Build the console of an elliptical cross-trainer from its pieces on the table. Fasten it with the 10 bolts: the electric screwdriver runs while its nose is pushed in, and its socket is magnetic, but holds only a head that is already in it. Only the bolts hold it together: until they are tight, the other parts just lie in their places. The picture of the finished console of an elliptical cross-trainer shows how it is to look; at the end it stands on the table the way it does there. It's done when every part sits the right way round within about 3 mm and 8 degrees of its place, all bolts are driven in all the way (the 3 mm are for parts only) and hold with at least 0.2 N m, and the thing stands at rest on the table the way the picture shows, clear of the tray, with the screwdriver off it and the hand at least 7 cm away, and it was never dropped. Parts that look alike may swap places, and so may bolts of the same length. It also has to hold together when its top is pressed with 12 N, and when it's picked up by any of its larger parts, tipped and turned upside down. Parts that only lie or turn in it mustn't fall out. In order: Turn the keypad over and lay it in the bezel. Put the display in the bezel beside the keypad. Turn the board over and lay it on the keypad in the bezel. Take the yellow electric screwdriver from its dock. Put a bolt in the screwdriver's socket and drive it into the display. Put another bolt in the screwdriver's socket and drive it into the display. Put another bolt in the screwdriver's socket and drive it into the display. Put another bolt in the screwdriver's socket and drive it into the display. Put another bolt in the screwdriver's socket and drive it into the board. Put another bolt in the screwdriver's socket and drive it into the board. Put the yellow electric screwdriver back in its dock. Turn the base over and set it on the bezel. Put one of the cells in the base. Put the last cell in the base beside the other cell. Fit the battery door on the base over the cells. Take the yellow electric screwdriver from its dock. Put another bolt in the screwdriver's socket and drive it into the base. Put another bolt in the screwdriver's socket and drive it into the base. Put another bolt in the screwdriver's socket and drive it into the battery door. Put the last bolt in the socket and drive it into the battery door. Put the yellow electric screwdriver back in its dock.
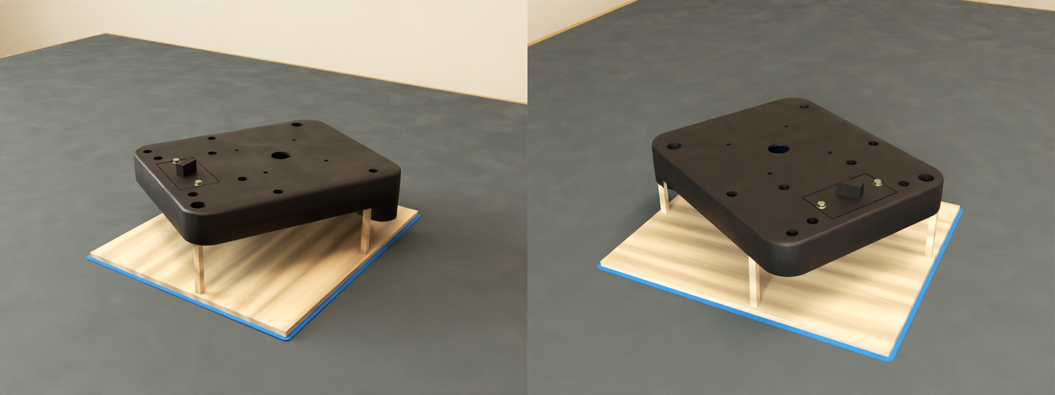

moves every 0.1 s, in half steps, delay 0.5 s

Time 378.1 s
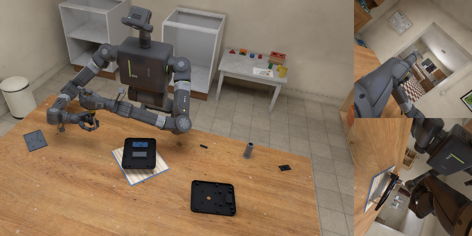C540 R408741508581519444557500582000t517539606i519551608m507545563r490543556l478542551e352739589 L397687519431488572570516569000t566405579i522456579m505459577r489459576l471453575e517731513

R503498501500504500500
R503498501500494500500
R503498501500488500500i505480483
R503498501500488500500 Li500501495
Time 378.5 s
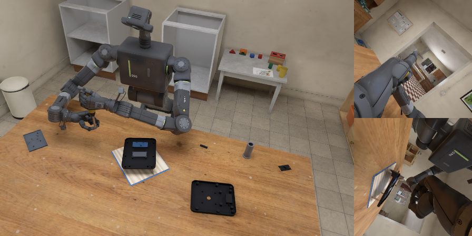C540 R407740508573519435566500575000t517540606i519551608m507545563r490543556l478542551e350739594 L397688519432488572570516569000t566405579i522456579m505459577r489459576l471453575e517732513

R504498503 L503496501499500498500
hold
Lm500500495
hold
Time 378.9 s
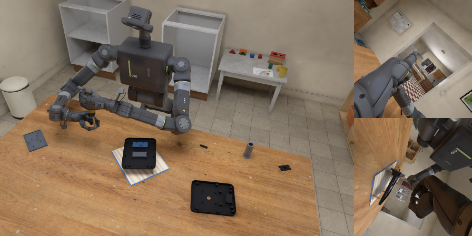C540 R407741508574519436565500576000t517540607i519551608m507545563r490543556l478542551e351739594 L397688519432488572570516569000t566405579i522456579m505460577r489459576l471453575e517732513

hold
Lr500500496
hold
hold
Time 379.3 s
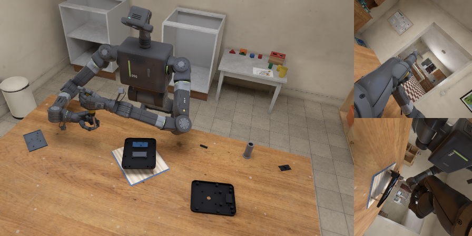C540 R408741508576519438563500578000t517540607i519551608m507545563r490543556l478542551e351739592 L397688519431488572570516570000t566405579i522456579m505460577r489459576l471453575e517731513

R503500501 Lr500500495
hold
hold
Lm500500495
Ri505480482
hold
hold
Ll500501499
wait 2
Ll500501498
Lm500500494
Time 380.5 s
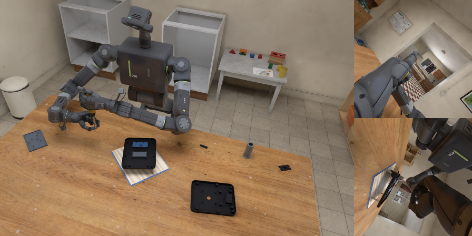C540 R408741508576519438563500578000t517540607i519551608m507545563r490543556l478542551e351739592 L397688519431488572570516570000t566405579i522457579m505460577r489460576l471454575e517732513

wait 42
Rt502514492i503485488
Rt501504498i501495497
Rt500499500i500501500
Rt500498500
Rt500497500i500502500
Rt500497500i499503500
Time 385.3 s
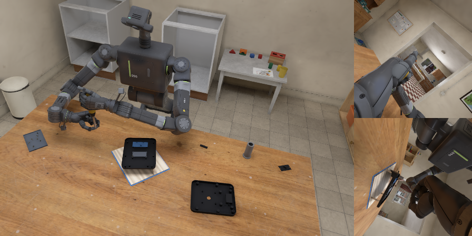C540 R408741508576519438563500578000t517540607i519551608m507545563r490543556l478542551e351739592 L397688519432488572570516570000t566405579i522457579m505460576r489460576l471454575e517732513

Rt500494501i499508500m500499502r500499502l500499501
Rt500496500m500499506r500497503l501498503
Rm500498507r500498506l501498506
Rt500500499i500501499m499499507r500499504l500499503
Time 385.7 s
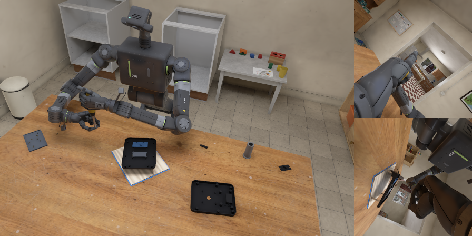C540 R408741508576519438563500578000t517538607i519553609m507545563r490543556l478542551e351739592 L397687519432488572570516569000t566405579i522457579m505461576r489460576l471454575e517731513

Rm499500505r500500503l500500502
Rr500500502l500500502
R501500502m500501502r500500502 L504494503
R498510505r500500502 L505484502
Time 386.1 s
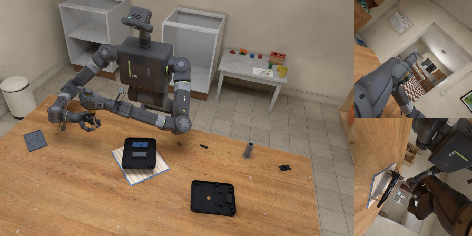C540 R408741508576519438563500578004t517533607i518560609m507543569r490540560l478540554e351739592 L397688519432488572570516569000t566405579i522457579m505461576r489460576l471454575e517731513

R492518511501500502500r500500502l500500501 L511478499e510478485
R481514519507502505500r500500502 L530480493497496499500
R481506519516506512500l501499502 L552492488497494499500
R505502497529514521500 L573506483498492501500
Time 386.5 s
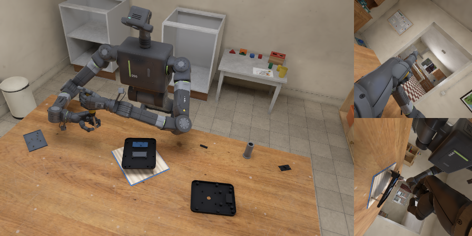C540 R408741508576519438563500578004t517533606i518560608m506543573r490540563l478540557e351739592 L397687519431488572570516569000t566405579i522457579m505461576r489460576l471454575e517731513

R537506471539518527500 L585518481500492500500
R554508453546522530500e499472439 L592524477500490500500
R557510446548522531500 L594524477499490498500
R557510446548522531500 L592524478497490499500
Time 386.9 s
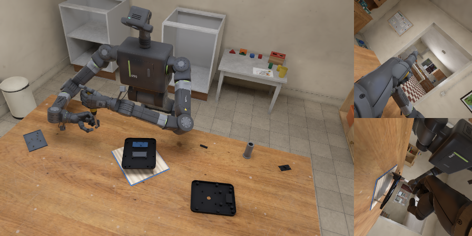C540 R404744510575525438564498577004t517533606i518560608m506544574r490540566l478539559e349738595 L402685518430489570569516571000t566405579i522457579m505461576r489460576l471454575e522728511

R558512448548522531500 L593522479497490499500
R560510447548524533500 L592522477498490501500
R561510449548524533500 L592524477498492501500
R561510449547524532500 L590524477498492501500r500500495
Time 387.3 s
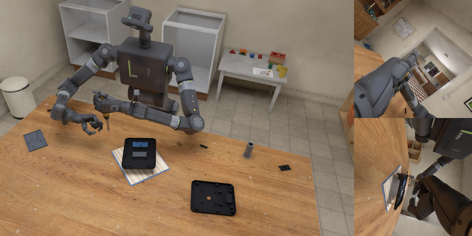C540 R412747503559555441575491566004t517533606i518560608m506544574r490540566l479539560e349733586 L418689513425488565564516575000t566405579i522457579m505461576r489460576l471454575e538733518

R558512448547522532500 L590524477498492501500e557516563
R557512446548522531500 L589522479497490499500
R557514446547522529500 L585524481497492499500
R551520452542522527500 L576524484498492501500
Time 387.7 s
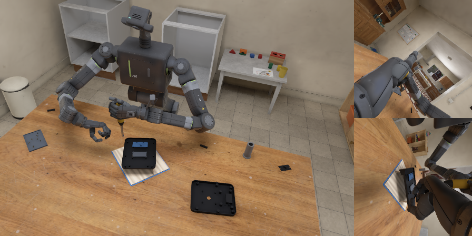C540 R422751493537582456586489550004t517533606i518560608m506544574r490540566l479539560e356728567 L436694508421489560558516580000t566405579i522457579m505461576r489460576l471454575e552738529

R542524459537518526500 L561526487500494500500
R525538475523512517500 L539530493
R514546488512506509500 L519534497
R502546499 L504532500
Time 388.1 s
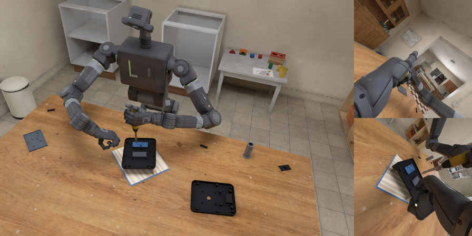C540 R433755483514597482594493534004t517533606i518560608m506544574r490540566l479539560e371719548 L453699503417489555553517583000t566405579i522457579m505461576r489460575l471454575e563740541

R499530503 L499522503
R499514503 L499510503
hold
hold
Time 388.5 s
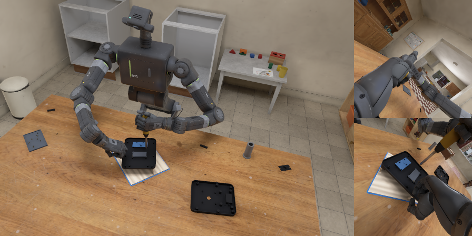C540 R438762478500600500597500525004t517533606i518560608m506544574r490540566l479539560e387715539 L462706501415489552550517585000t566405579i522457578m505461576r489460575l471454575e565743549

Ri499501501
hold
Ri499502502
hold
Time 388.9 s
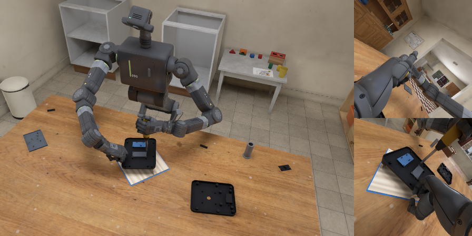C540 R439766478500600500597500525004t517533606i518560607m506544574r490540566l479539560e388716539 L462709501416488552550517585000t566405579i522457578m505461576r489460575l471454575e564745551

hold
R499502503 L499498503
Ri499503502
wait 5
Ri499504502
hold
hold
hold
hold
Ri499504503
hold
hold
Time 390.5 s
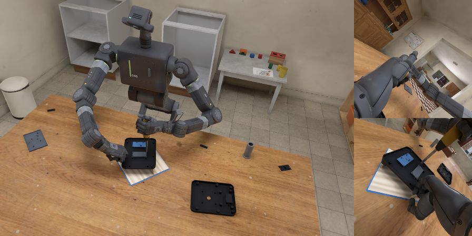C540 R438766478500600500597500525004t517533606i518560608m506544574r490540566l479539560e388716539 L462709501416489552550517585000t566405579i522457578m505461576r489460575l471454575e564745551

hold
L497498506496500502500
Ri499505502 L496500509495498503500
L498500508
L498498505497500499500
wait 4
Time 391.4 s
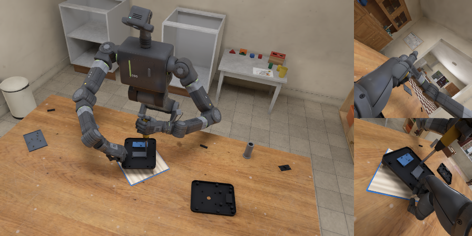C540 R438766478500600500597500525004t517533606i518560608m506544574r490540566l479539560e388716539 L462710501415488552549519585000t566405579i522457578m505461576r489460575l471454575e563746552

hold
hold
hold
hold
hold
hold
hold
Ri498504503
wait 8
